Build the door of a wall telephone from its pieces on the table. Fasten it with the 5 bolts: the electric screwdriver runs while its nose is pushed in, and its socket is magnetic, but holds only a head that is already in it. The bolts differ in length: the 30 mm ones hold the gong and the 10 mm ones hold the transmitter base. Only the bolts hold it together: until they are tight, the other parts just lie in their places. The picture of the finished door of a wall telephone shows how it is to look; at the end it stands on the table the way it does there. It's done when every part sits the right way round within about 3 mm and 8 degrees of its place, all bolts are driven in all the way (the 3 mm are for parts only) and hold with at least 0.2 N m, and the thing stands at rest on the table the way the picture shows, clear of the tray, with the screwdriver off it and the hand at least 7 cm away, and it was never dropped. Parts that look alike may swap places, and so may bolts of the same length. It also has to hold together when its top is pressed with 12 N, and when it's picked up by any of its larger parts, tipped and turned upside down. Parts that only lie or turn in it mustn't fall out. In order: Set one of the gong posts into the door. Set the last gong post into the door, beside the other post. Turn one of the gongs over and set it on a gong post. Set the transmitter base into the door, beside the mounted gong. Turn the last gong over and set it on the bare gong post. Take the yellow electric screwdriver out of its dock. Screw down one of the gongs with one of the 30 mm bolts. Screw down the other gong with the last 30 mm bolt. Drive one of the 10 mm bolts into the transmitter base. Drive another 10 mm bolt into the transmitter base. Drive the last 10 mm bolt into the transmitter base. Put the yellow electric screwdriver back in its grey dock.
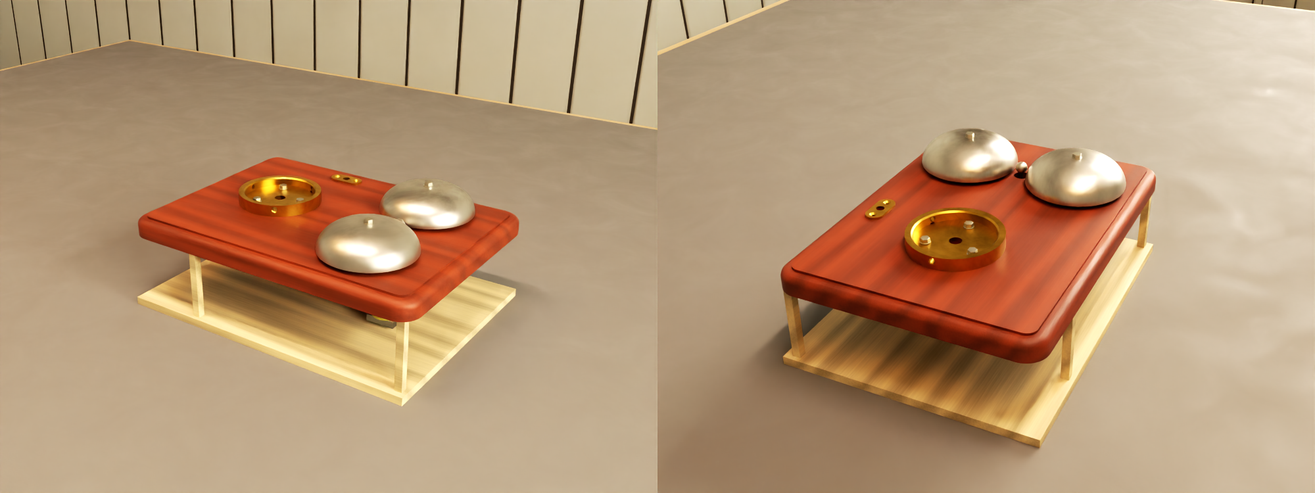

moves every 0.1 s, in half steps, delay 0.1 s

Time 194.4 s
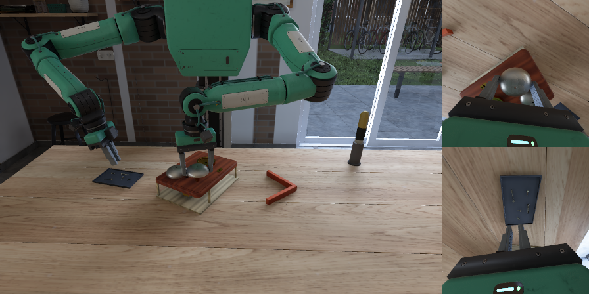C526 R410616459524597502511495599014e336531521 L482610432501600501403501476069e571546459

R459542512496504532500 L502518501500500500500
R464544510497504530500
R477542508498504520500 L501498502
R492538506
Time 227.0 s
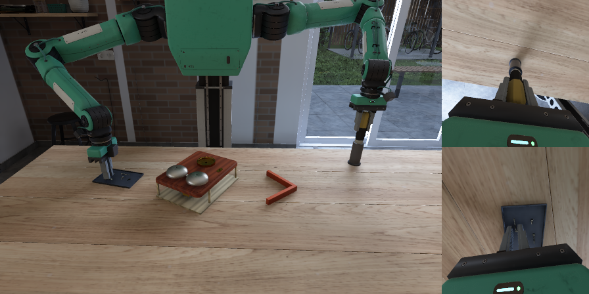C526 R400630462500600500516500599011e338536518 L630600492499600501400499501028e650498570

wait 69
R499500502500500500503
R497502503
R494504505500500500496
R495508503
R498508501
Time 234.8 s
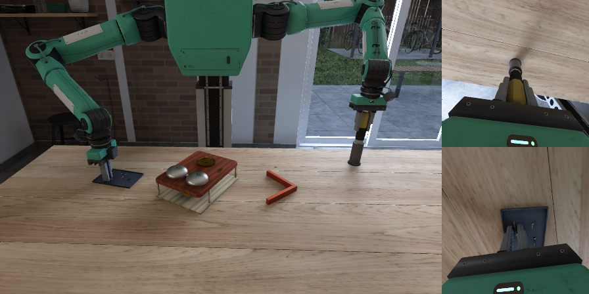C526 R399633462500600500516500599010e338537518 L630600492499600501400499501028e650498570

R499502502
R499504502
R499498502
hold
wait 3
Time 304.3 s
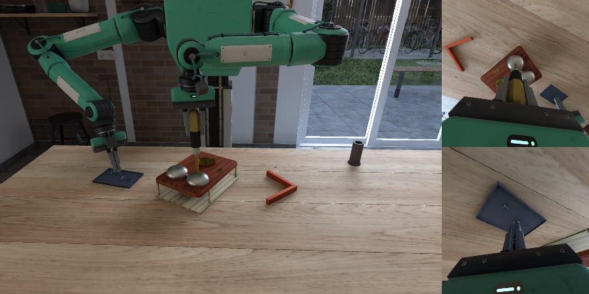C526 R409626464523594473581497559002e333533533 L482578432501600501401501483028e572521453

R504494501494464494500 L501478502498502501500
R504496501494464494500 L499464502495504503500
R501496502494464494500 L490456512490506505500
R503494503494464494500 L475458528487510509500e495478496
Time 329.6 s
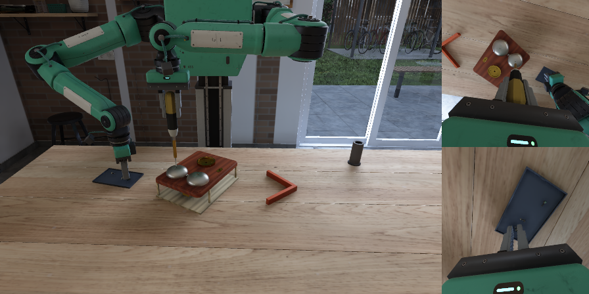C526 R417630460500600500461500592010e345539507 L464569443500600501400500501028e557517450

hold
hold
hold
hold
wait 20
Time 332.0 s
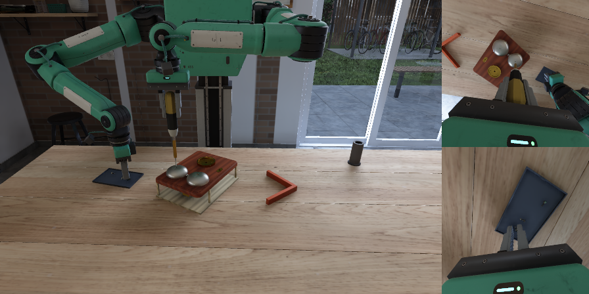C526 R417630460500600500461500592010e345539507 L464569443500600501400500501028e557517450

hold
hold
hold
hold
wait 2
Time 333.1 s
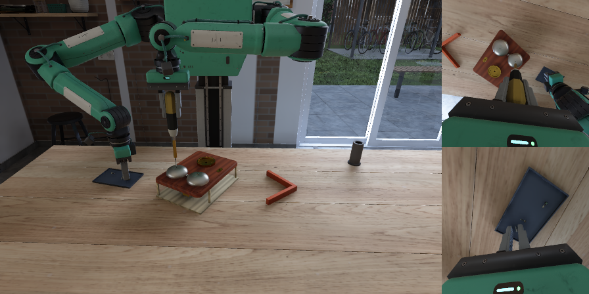C526 R416631460500600499457501590013e345539507 L464569443500600501400500501028e557517450

R502506501
R504506501499498502500
R503504503
R501502502
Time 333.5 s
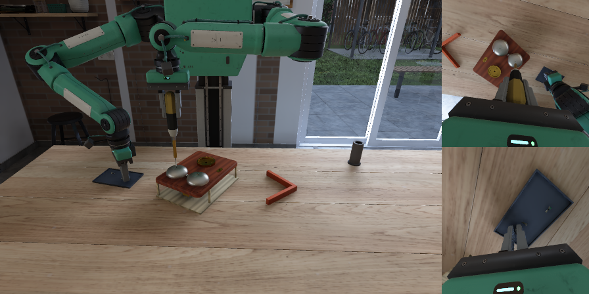C526 R416632460500600499450501587007e345540506 L464569443500600501400500501028e557517450

R501504502
R501504502
R501502502
R501498502
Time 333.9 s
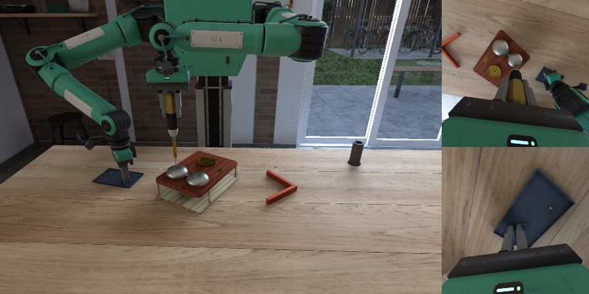C526 R416633460500600499450501587007e345540506 L464568444500600501400500501028e557517450

hold
hold
R502498501
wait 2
R502498501500500500493
hold
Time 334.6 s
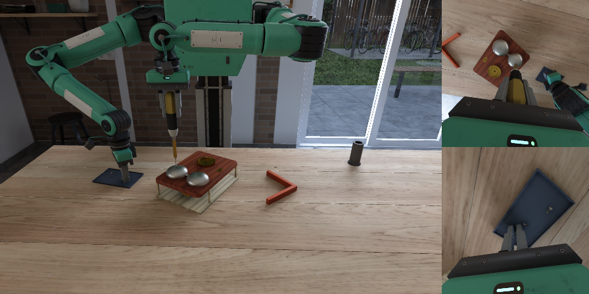C526 R416633460500600499450500587007e345540506 L464569444500600501400500501028e557517450

hold
hold
hold
hold
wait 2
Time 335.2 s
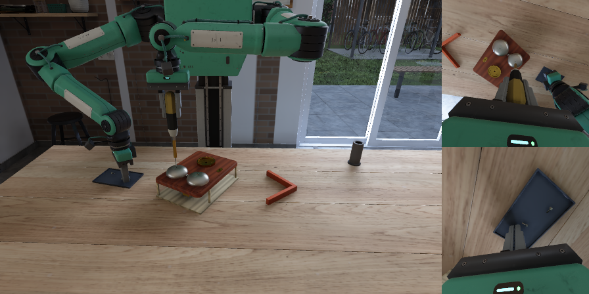C526 R416633460500600499450500587002e345540506 L464569443500600501400500501028e557517450

hold
hold
hold
hold
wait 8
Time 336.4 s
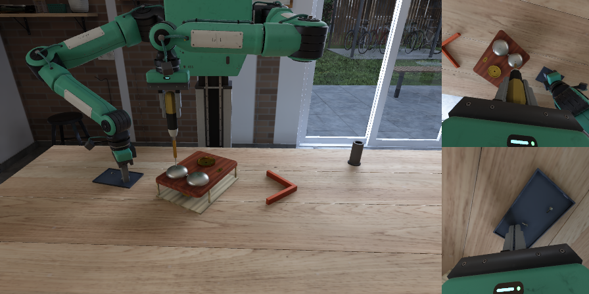C526 R416633460500600499450500587002e345540506 L464569443500600501400500501028e557517450

hold
hold
hold
hold
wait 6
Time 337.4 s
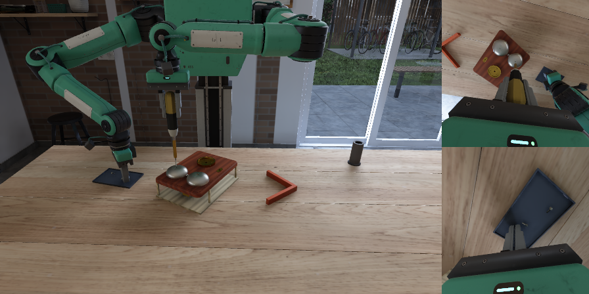C526 R416633460500600499450500587002e345540506 L464569443500600501400500501028e557517450

hold
hold
hold
hold
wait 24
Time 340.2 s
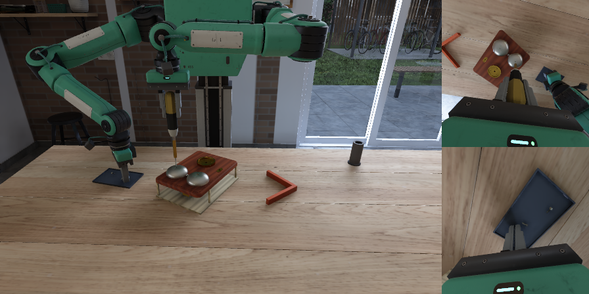C526 R416633460500600499450500587002e345540506 L464569443500600501400500501028e557517450

hold
hold
hold
hold
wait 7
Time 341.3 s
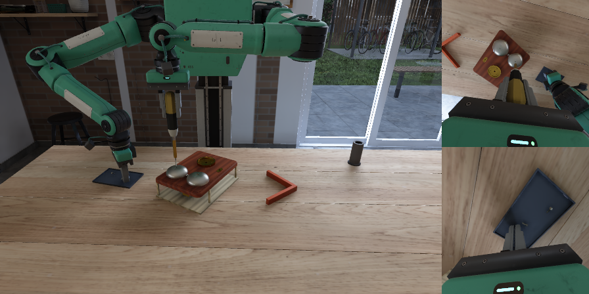C526 R416633460500600499450500587002e345540506 L464569443500600501400500501028e557517450

hold
hold
hold
hold
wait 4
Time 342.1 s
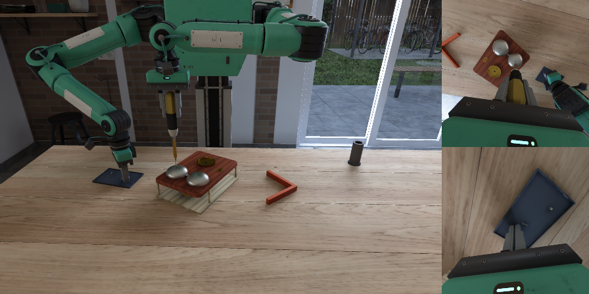C526 R416633460500600499450500587002e345540506 L464569443500600501400500501028e557517450

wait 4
L504498501
L504500499
R501498502 L502502501
L501502502
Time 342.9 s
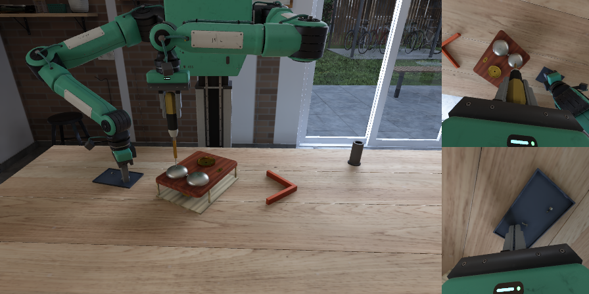C526 R416633460500600499450500587002e345540506 L464569443500600501400500501028e557517450

L501502502
L501500502
L501500502
L501496502
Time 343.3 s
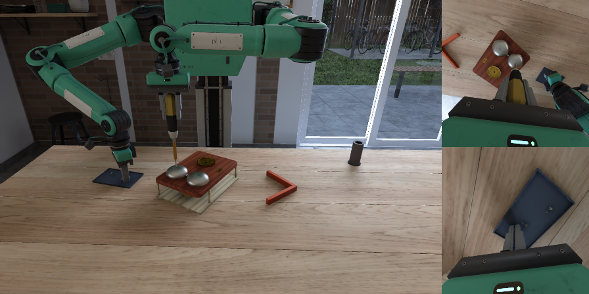C526 R416633460500600499450500587002e345540506 L464570443500600501400500501028e557517450

hold
hold
hold
hold
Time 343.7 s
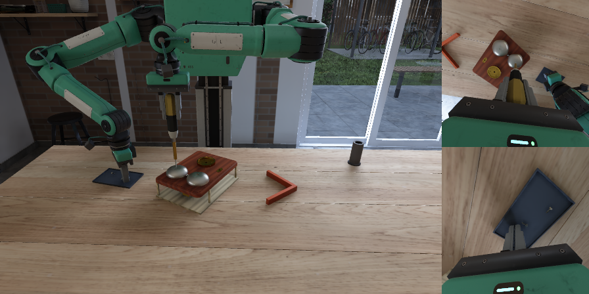C526 R416633460500600499450500587002e345540506 L464570443500600501400500501028e557517450

hold
hold
hold
hold
hold
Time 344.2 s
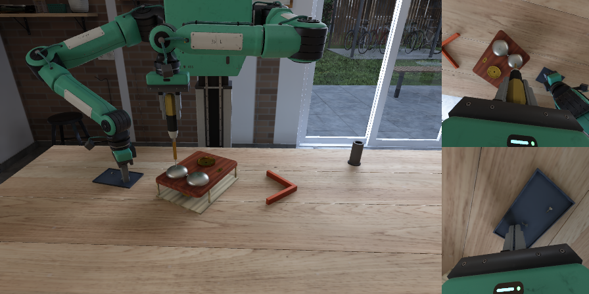C526 R416633460500600499450500587002e345540506 L464570443500600501400500501028e557517450

hold
hold
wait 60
L504492501
hold
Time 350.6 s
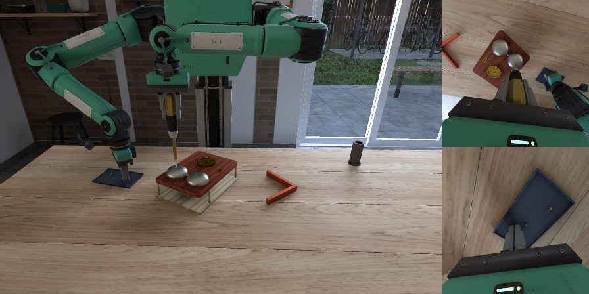C526 R416633460500600499450500587002e345540506 L464570443500600501400500501028e557517450

L504496501
L503500503
L501500502
L501500502
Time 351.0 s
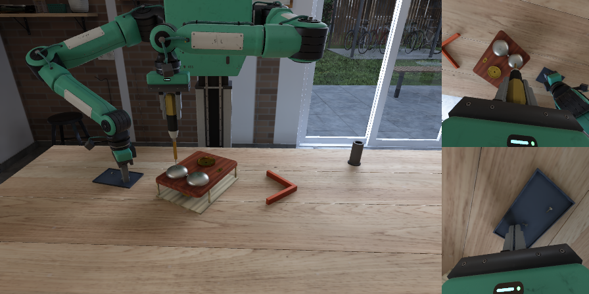C526 R416633460500600499450500587002e345540506 L464570443500600501400500501028e557517450

L501502502
L504502501
L504502501
L501504502
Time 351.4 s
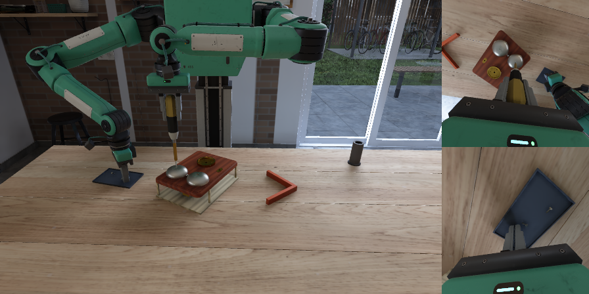C526 R416633460500600499450500587002e345540506 L465571443500600501400500501028e557518450

L501506502
L501506502
L503506503
L503508503
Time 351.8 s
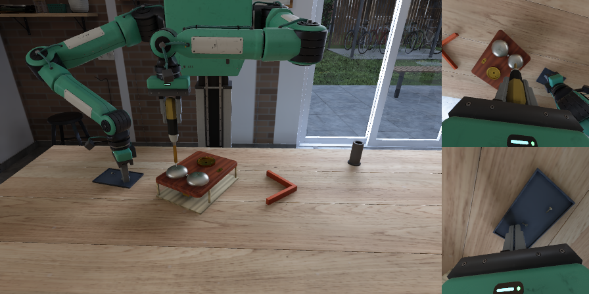C526 R416633460500600499450500587002e345540506 L464573443500600501400500501028e557519450

L502508501
L502504501
hold
hold
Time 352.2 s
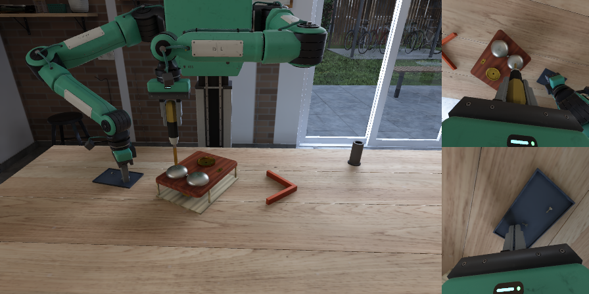C526 R416633460500600499450500587002e345540506 L464575443500600501400500501028e557520451

hold
hold
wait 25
L501498502
L501500502
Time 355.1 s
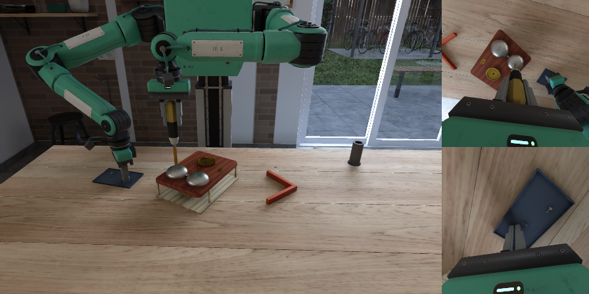C526 R416633460500600499450500587002e345540506 L464575443500600501400500501028e557520451

L503502503
L503504503
L503504503
L501504502
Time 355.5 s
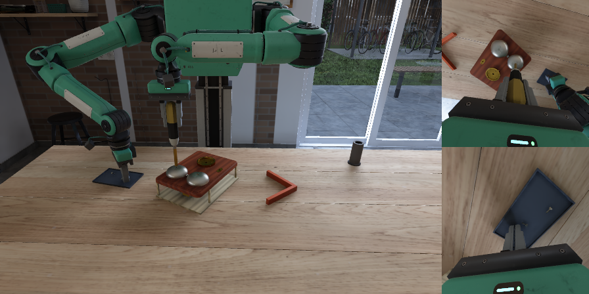C526 R416633460500600499450500587002e345540506 L464576443500600501400500501028e557521451

L502506501
L502506501
hold
hold
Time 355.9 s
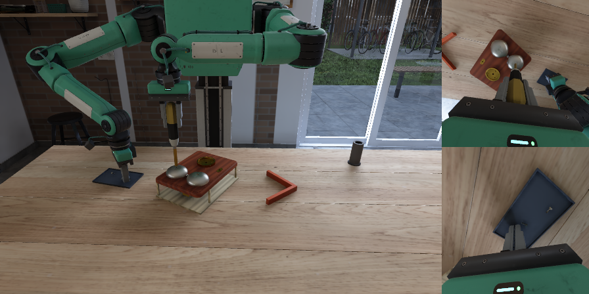C526 R416633460500600499450500587002e345540506 L464576443500600501400500501028e557521451

L503506503
hold
hold
L502504501
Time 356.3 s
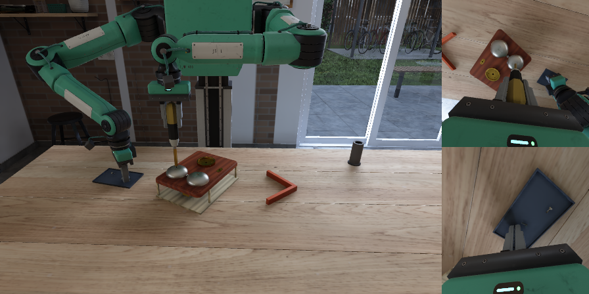C526 R416633460500600499450500587002e345540506 L464576443500600501400500501028e557521451

hold
hold
hold
hold
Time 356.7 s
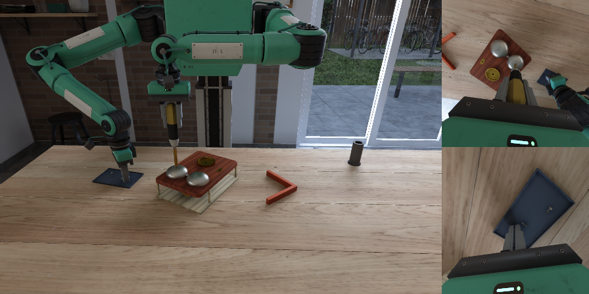C526 R416633460500600499450500587002e345540506 L464576443500600501400500501028e557521451

hold
hold
hold
hold
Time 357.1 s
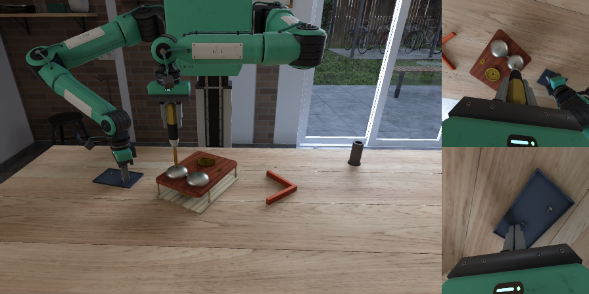C526 R416633460500600499450500587002e345540506 L464576443500600501400500501028e557521451

hold
L501506502
hold
hold
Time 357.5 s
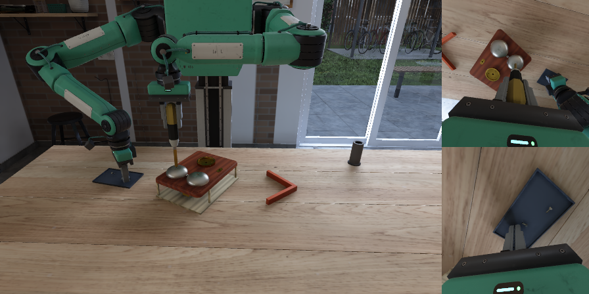C526 R416633460500600499450500587002e345540506 L464577443500600501400500501028e557522451

L504504501
hold
hold
hold
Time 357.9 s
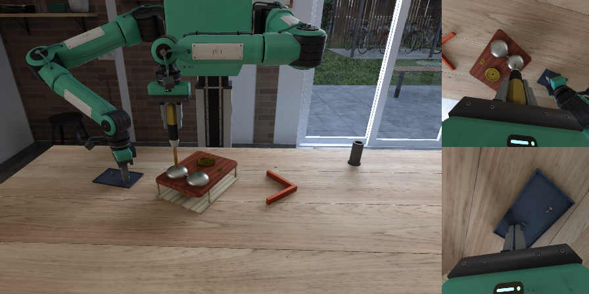C526 R416633460500600499450500587002e345540506 L464577443500600501400500501028e557522451

hold
hold
hold
hold
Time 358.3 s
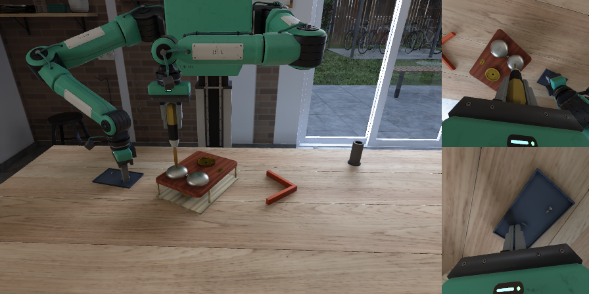C526 R416633460500600499450500587002e345540506 L464577443500600501400500501028e557522451

L501504502
hold
hold
hold
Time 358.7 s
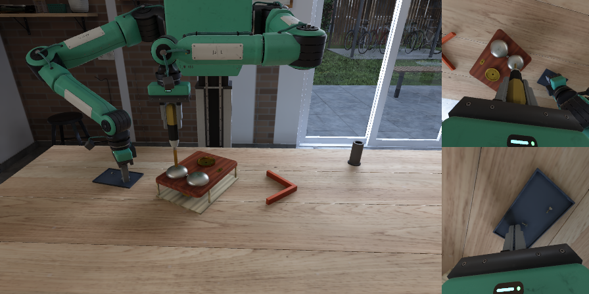C526 R416633460500600499450500587002e345540506 L464577443500600501400500501028e557522451

hold
L503504503
hold
L502504501
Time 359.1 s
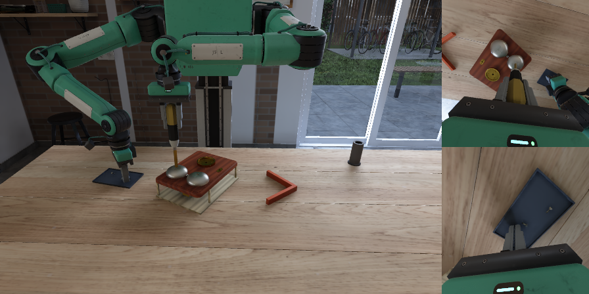C526 R416633460500600499450500587002e345540506 L464577443500600501400500501028e557522451

L502504501
hold
hold
hold
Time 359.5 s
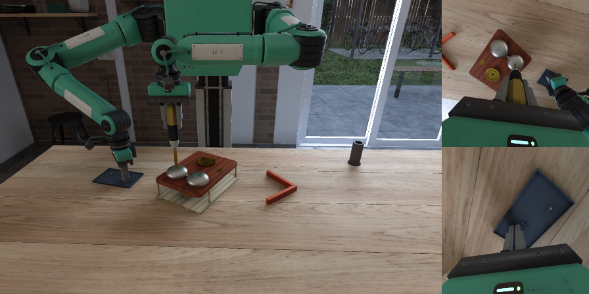C526 R416633460500600499450500587002e345540506 L464577443500600501400500501028e557522451

L502504501
hold
L501504502
L501504502
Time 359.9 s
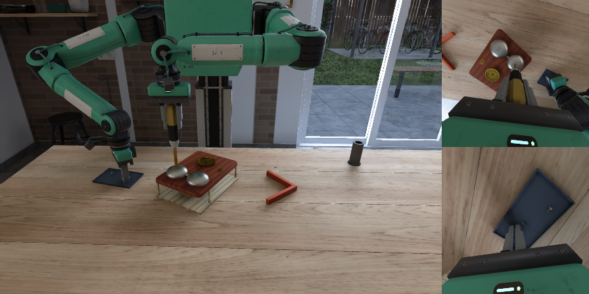C526 R416633460500600499450500587002e345540506 L464577443500600501400500501028e557522451

hold
L502506501
hold
hold
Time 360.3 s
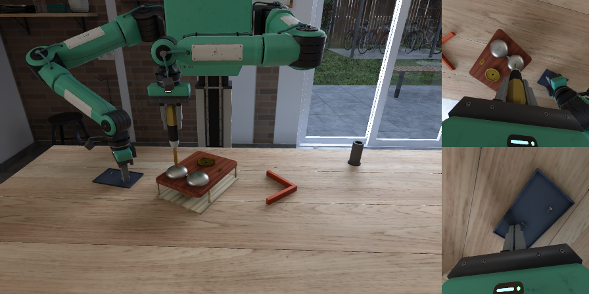C526 R416633460500600499450500587002e345540506 L464578443501600501400501501028e557522451

hold
hold
hold
hold
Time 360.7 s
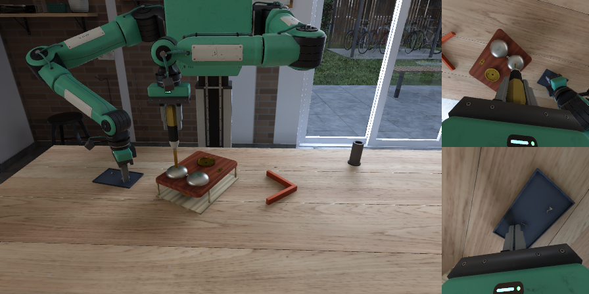C526 R416633460500600499450500587002e345540506 L464578443501600501400501501028e557522451

hold
hold
hold
hold
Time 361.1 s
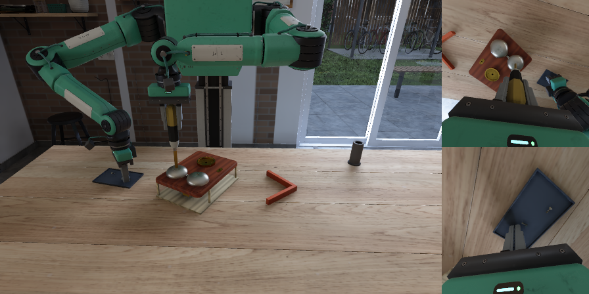C526 R416633460500600499450500587002e345540506 L464578443501600501400501500028e557522451

hold
L501504502
hold
hold
